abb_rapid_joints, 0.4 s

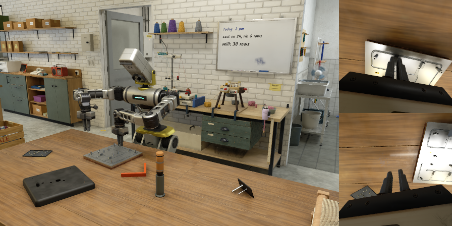R joints 85 62 -81 121 90 -95 49, 372 -238 142, 1 0 -100, -17 98 0, 17. L joints 76 8 -94 114 75 -90 99, 279 -38 47, 0 0 -100, 12 99 0, 7. Torso joints 341. Base. Camera 1572 1087 666, -84 -49 -24, -50 86 0
T_ROB_R: MoveAbsJ [85.2,61.9,-81.2,121.5,90.4,-95.1,49.4], vmax, fine, tool0;
T_ROB_R: g_MoveTo 17.1;
T_ROB_L: MoveAbsJ [76.4,8.2,-94.4,113.5,74.9,-89.5,99.0], vmax, fine, tool0;
T_ROB_L: g_MoveTo 7.3;
Set_torso [340.8];
Set_base [0.0,0.0,0.0];

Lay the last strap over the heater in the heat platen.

T_ROB_L: MoveAbsJ [75.5,8.2,-95.5,112.8,73.6,-88.7,98.5], vmax, fine, tool0;
T_ROB_L: g_MoveTo 0.0;
